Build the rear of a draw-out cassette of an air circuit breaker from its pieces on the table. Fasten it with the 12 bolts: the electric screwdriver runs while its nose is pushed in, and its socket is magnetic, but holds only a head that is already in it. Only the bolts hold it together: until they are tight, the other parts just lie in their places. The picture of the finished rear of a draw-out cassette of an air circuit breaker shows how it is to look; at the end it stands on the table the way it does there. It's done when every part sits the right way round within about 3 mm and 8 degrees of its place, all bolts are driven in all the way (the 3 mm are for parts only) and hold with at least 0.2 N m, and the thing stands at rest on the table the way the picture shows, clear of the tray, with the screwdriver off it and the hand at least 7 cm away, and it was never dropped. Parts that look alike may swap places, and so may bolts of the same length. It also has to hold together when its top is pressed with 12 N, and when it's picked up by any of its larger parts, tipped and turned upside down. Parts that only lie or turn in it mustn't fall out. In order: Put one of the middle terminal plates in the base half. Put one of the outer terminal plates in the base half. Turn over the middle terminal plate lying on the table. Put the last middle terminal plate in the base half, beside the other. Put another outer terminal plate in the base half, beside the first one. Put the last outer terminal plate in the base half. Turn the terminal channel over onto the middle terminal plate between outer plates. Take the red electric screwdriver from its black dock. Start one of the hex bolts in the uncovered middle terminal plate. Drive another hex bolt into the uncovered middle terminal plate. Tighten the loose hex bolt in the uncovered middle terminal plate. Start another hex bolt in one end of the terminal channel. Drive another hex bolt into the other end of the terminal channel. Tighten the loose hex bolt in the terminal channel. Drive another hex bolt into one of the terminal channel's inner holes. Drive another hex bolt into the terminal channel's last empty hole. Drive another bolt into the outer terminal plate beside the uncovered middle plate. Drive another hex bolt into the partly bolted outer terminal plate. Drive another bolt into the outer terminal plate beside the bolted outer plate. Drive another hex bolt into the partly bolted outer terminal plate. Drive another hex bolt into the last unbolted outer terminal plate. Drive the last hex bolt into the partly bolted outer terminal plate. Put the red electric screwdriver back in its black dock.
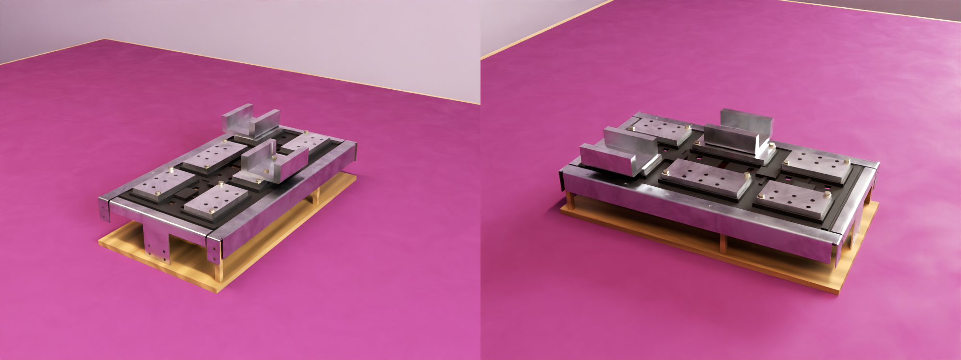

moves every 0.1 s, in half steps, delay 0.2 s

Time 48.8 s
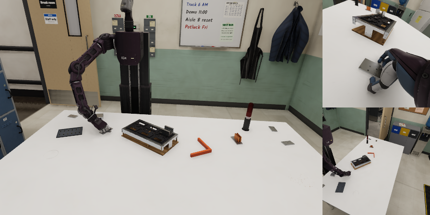C524 R413673525521593531583499445030t513510591i513569592m506537562r492534555l482533550e367578554

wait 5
R500502500
R500504500500502500500
R500506502e498512509
R502500501500500500500e500500500
hold
R502500500
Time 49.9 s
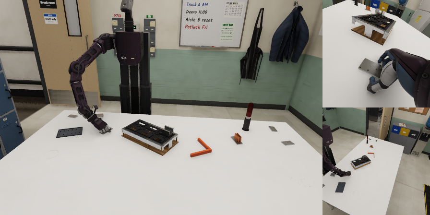C524 R413673525522593531583499444030t513510591i513569591m506537562r492534555l482533550e367579555

hold
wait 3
Rt500504500i500497500
Rt500506500i500494499m500500499r500500499l500500499
Rt500512498i501488497m500500497r500500498l500500498
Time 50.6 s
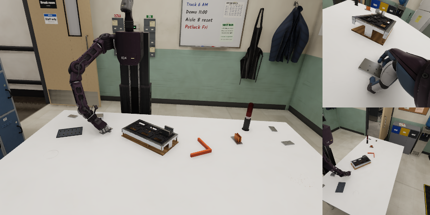C524 R413673525521593531583499444030t513510591i513568592m506537562r492534555l482533550e368578554

Rt501516496i502484495r500500497l501500498
Rt501512497i502489497m500500497l501500498
Rt501507498i501493498m500500497r500500498l501501498
Rt501509497i501491497r500500498
